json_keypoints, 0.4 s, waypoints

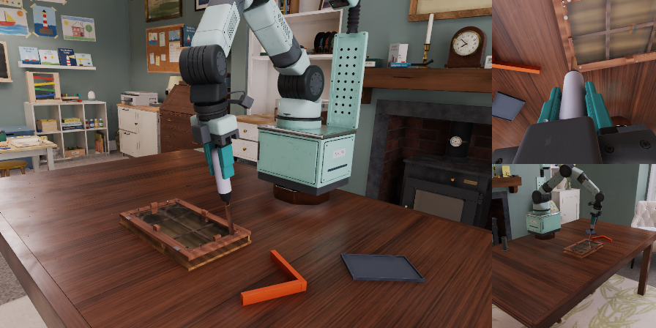R 469 110 197, -22 0 -97, 0 -100 0, 31. Camera 949 649 395, -70 -67 -25, -70 71 3
{"arm": {"points": [495.7, 110.7, 313.8, 468.8, 135.8, 196.8, 469.0, 84.8, 196.9]}}

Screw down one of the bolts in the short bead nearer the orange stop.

{"arm": {"points": [559.7, 110.6, 300.5, 508.7, 120.7, 192.0, 508.7, 100.7, 191.9]}}
